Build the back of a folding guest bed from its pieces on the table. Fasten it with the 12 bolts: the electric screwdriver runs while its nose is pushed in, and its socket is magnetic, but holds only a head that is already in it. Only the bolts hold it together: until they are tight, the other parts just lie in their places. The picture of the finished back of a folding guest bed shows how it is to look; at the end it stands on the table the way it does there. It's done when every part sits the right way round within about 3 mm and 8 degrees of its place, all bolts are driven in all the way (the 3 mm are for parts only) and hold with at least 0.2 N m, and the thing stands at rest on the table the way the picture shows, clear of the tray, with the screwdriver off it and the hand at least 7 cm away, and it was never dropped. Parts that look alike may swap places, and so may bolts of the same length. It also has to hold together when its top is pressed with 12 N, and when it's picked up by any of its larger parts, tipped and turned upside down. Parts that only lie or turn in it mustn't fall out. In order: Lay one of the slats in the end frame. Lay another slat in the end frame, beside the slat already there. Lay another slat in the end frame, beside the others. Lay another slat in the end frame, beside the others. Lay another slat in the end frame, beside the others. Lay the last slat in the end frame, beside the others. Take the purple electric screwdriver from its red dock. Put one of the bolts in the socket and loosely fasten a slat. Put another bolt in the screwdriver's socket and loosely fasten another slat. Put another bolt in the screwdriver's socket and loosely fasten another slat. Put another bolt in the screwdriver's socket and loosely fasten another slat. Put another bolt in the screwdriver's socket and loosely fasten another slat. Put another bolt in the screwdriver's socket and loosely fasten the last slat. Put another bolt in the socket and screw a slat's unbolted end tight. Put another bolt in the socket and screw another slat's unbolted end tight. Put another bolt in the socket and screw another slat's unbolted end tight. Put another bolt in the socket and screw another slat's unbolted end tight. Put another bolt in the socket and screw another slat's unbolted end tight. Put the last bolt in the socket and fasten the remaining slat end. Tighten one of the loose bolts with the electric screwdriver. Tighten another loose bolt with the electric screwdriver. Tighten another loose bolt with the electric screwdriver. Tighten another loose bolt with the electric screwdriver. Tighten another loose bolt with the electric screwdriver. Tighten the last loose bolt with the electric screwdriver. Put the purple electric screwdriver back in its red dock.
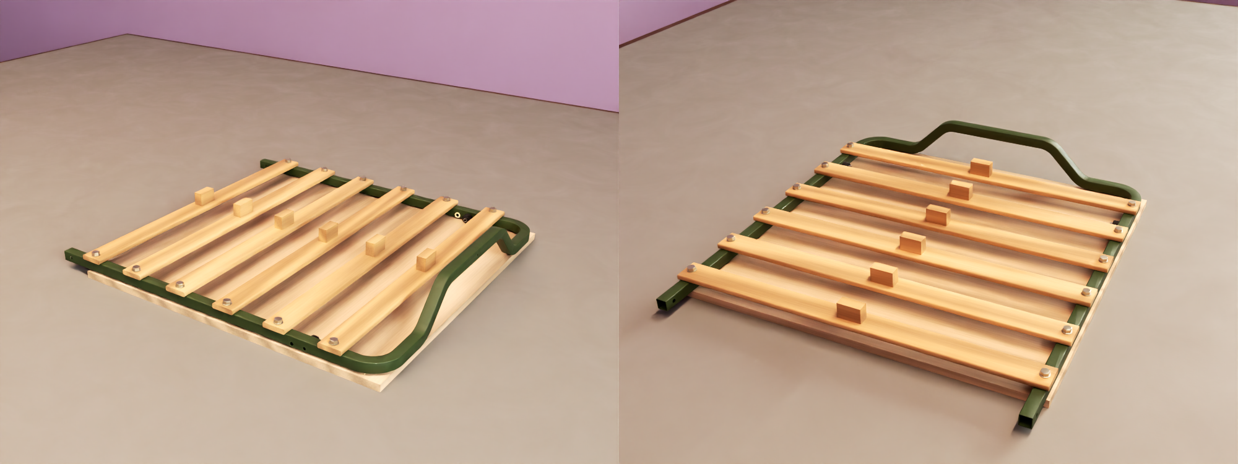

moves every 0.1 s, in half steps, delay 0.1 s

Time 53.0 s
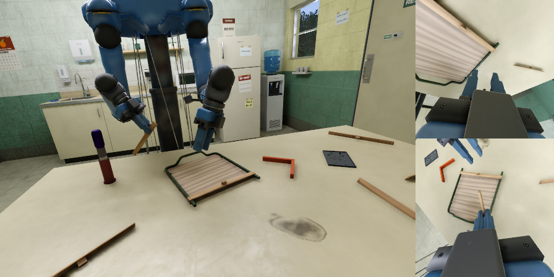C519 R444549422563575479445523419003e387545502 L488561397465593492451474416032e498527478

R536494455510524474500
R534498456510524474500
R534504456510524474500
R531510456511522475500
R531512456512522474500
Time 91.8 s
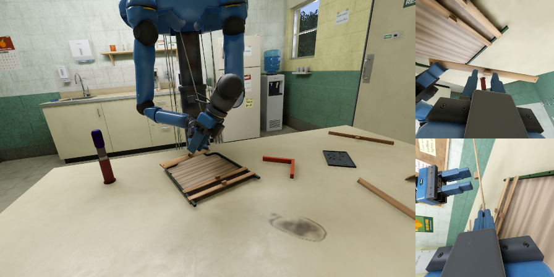C519 R490572424523523406445583507004e411542522 L482563400445584505457477413032e528527474

L487516500
L493510504
hold
hold
L500500500500500500468
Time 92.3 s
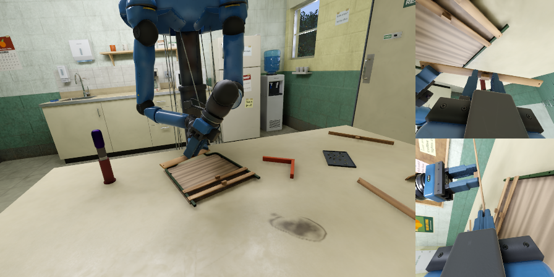C519 R490572424523523406445583507004e411542522 L479566400445584506456477413032e526526474

hold
hold
hold
hold
hold
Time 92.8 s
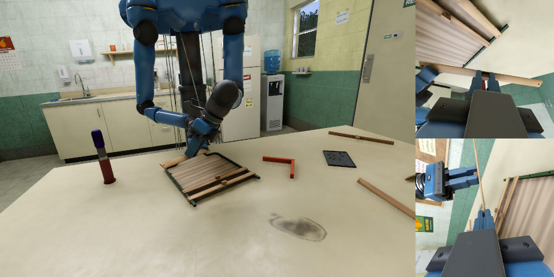C519 R490572424523523406445583507004e411542522 L479566400445584506456477413017e526526474

hold
hold
R500498500
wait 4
R500500500498500501519
hold
hold
R500498500
hold
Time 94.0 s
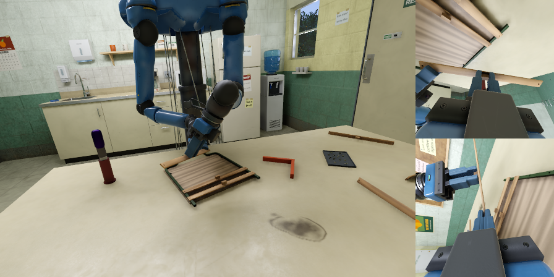C519 R490572424523523406445583507004e410542522 L479566400445584506456477413017e526526474

hold
R498498504
R497496515
R493492526
R490488535 L500498500
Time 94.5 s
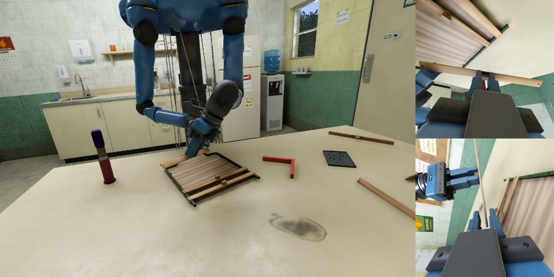C519 R490572425523523405445583506023e409542522 L479566400445584506456477413017e526526474

R489490537
R493494529
R497496518
hold
hold
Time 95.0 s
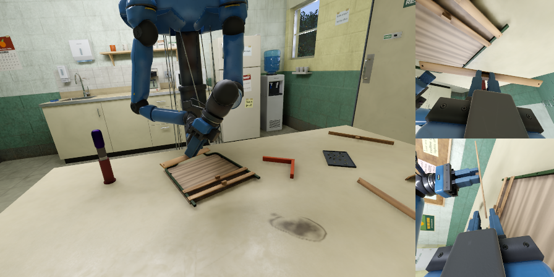C519 R488569433523523405445583506023e403540522 L479566400445584506456477413017e526526474

hold
hold
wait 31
R494502502501502502500 L503504503497502497500
R480506504506504508500 L506510511496506493500
R464510509511504514500 L512520521494512487500
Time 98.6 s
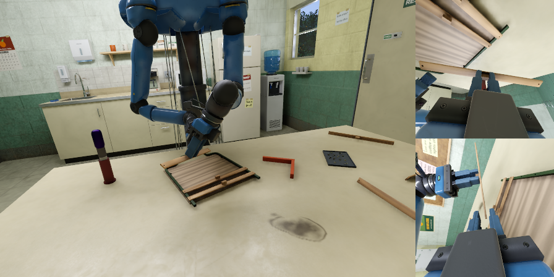C519 R487570434522524405444582508023e402540522 L479567400447585505454477414017e526526474

R446514516518506519500 L517530530492518481500
R434518518522508523500 L522536536491522476500
R432518518522510526500 L525538537490524475500
R430518519523510528500 L528542537490524475500
R430518519523510528500 L526542535490524475500
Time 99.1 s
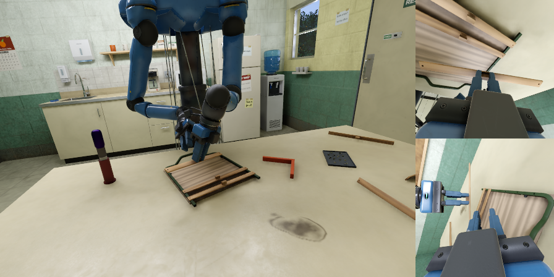C519 R470574438508544411429565526023e396536527 L485576409466594506435482426017e525530480

R430518519523510528500 L526540535490524475500
R430520519524510527500 L525538537490522475500
R430520519524510527500 L524534532490522475500
R428520520523508528500 L521532529491522476500
R428518520522508526500 L520528525493518482500
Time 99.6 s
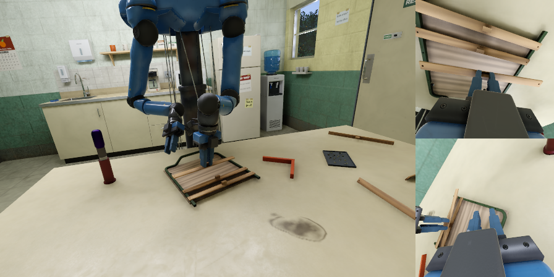C519 R451580443487562423418537544023e394533535 L492587418491600502417493444017e524536491

R427518519522510526500 L517520517494512487500
R429518517522510526500 L510512510496506493500
R435514515520510525500 L504504505499502496500
R446510513518508522500
R462504511513506515500
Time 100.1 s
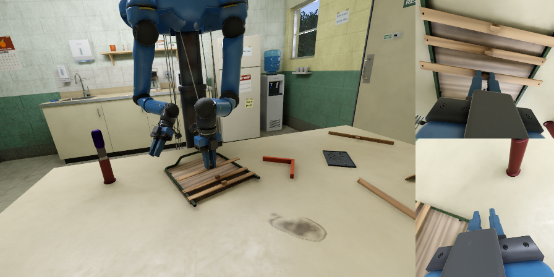C519 R432584447465570438417507555023e400532544 L495591422500600499413500451017e524538496

R478502508508504509500
R490500503 L500500500
hold
hold
hold
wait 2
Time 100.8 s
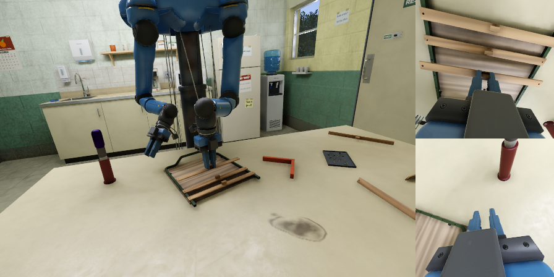C519 R427585448460571442418499557023e403533546 L495591422500600499413500451017e524538496

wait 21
L500502500
L502516499
L502530499
L502528499
L503520500498502501500
L501510502
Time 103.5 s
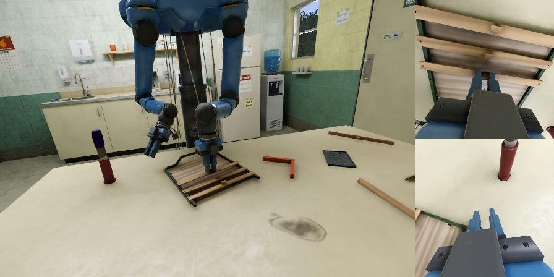C519 R427585448460571442418499557023e403533546 L495596422500600499413500451017e524538496

hold
hold
L500500500
hold
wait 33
R500492500498500501500 L500500500500500500515
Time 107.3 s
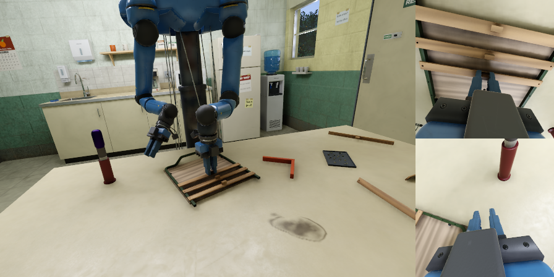C519 R427585448460571442418499557023e403533546 L495597422500600499413499451017e524538496

R499474498493500501500 L500500500500500500511
R497452497487500500500 L500492500
R497428497480500501500 L499474498
R499416498476500502500 L499452496494500502500
R502420499477500501500 L499430493484500508500
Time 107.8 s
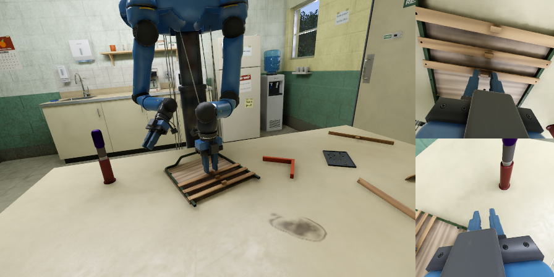C519 R427572448459563434418506557023e398531546 L495593421499600498413499451028e524538496

R502434499480500501500 L499420493475500510500
R500452497484500500500 L496414493470500511500
R500470497490500500500 L495414494469500513500
L496414493469500513500
L498418491472500513500
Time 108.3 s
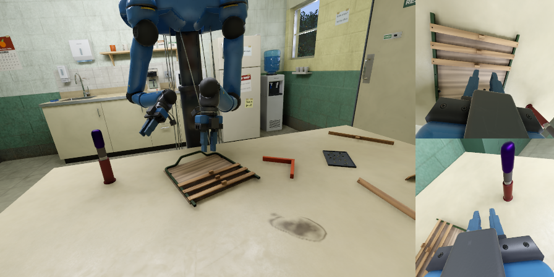C519 R427559447459554426418514555023e391528545 L494570420490596473414478455028e527541504

L496426493473500512500
L496438495476500509500
R500498500 L497456497482500507500
L500472497491500505500
L499488498497500503500
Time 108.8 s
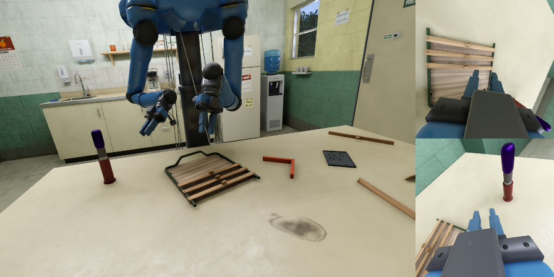C519 R427559447459553426418514555023e391528544 L494554418482587453416461461028e529543509

hold
hold
R500500500
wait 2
B500501500
B500505500
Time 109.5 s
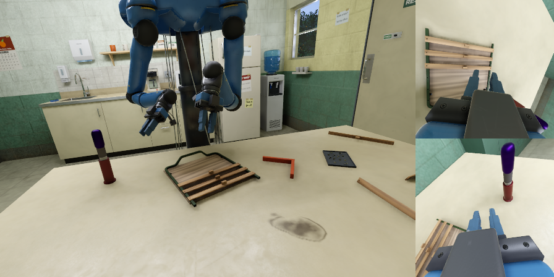C519 R427559447459553426418514555023e391528544 L494553418481586453417461461028e529543509

B500512500
B500521500
B500530500
B500538500
B500544501
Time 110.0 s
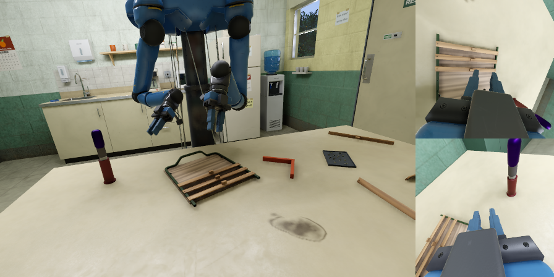C519 R437559449460554426418514555023e400528546 L504553420482586453416461461028e538543511

B500549501
B500554500
B500557500
B500559500
B500560500
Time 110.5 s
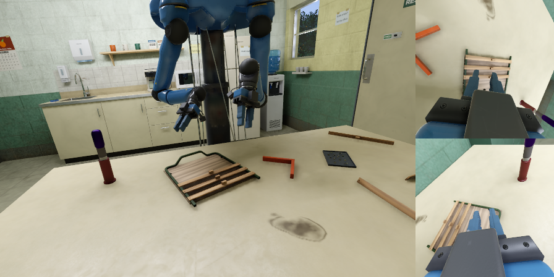C519 R466559454460554426418514555023e427528551 L533553425481586453417461461028e565543516

B500560500
B500557501
B501554500
B501549500
B500544500
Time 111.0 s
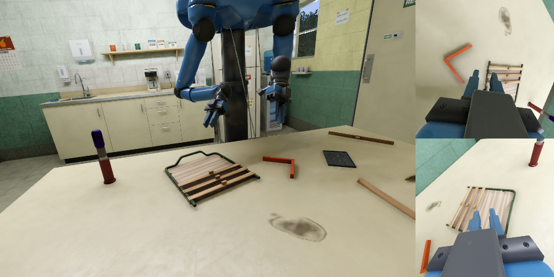C519 R498559460459553426418514555023e459528557 L564553431481586453417460461028e597543522

B500536501
B500529500
B500521500
B500513500
hold
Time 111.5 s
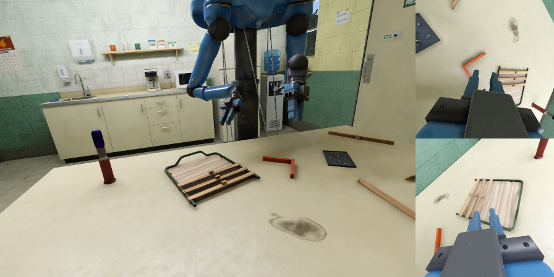C519 R515559463459553426417513555023e477528560 L581553434481586453417460461028e615543525

hold
L497500500
hold
hold
hold
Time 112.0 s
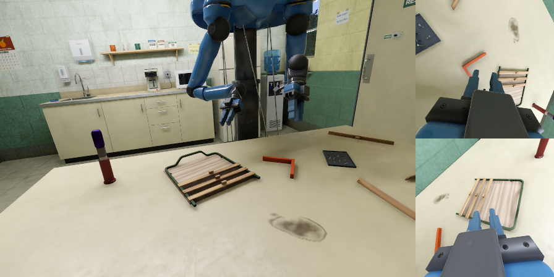C519 R514559463460554426417514555023e478528560 L581553434481586453417461461028e617543525

hold
hold
hold
hold
hold
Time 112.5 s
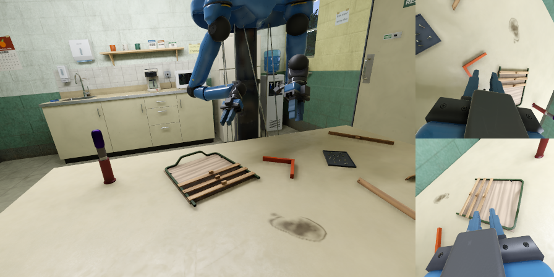C519 R514559463460554426417514555023e478528560 L581553434481586453417461461028e617543526

hold
R500502500 L500502500
R500512500e500512500 L500512500e500512500
R500526500e500528500 L500526500e500528500
R500540500e500542500 L500540500e499542498
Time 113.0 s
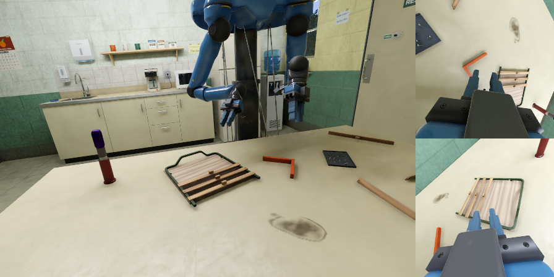C519 R515561463460553426417514555023e478529560 L581555434481586453417461461028e617544526

R500548500e500552500 L500548500e499552498
R500556500e500560500 L500556500e499560498
R500562500e500568500 L500560500e499568498
R498564501e498576501 L500564500e498576494
R498560501e497580503 L500560500e496580493
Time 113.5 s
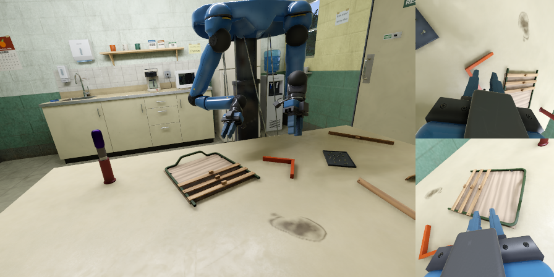C519 R515576463459553426418513555023e478541560 L581570434482586453417461461028e617556527

R500552500e497582503 L501554502e495582488
R501542502e495578504 L501544502e494578487
R500532503e495568504 L500532500e494570484
R498518501e497552505 L500518500e493554485
Re498534504 Le494534487
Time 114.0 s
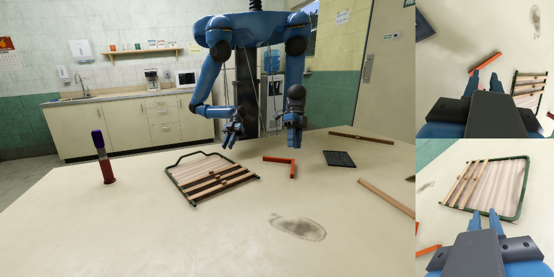C519 R515588463459554426418513555023e478554560 L581583434481586453417461461028e617569527

R498500501
hold
hold
hold
hold
hold
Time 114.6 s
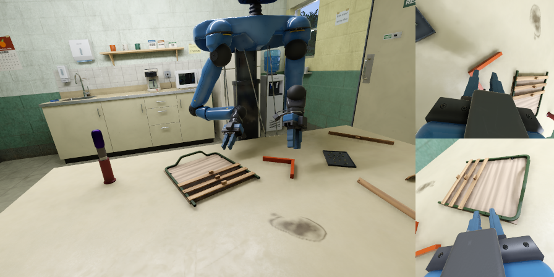C519 R515589463460553426417514555023e478558560 L581583434481586453417461461028e617573525

hold
L513500497503496500500
L531502490504488502500
L550504482507480502500
L568506475511474504500
L578506469514468504500
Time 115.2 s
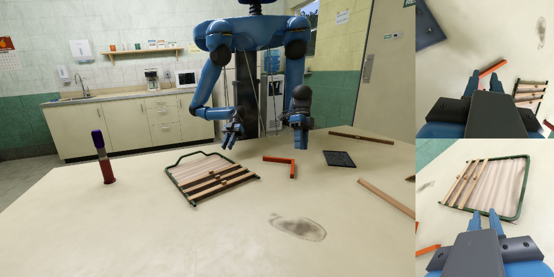C519 R515589463460553426417514555023e478558560 L590583432485588455422461450028e617573524

L583506468513466503500
L583504468513466503500
L583506468514466504500
L583508468514468504500
L584508470513468503500
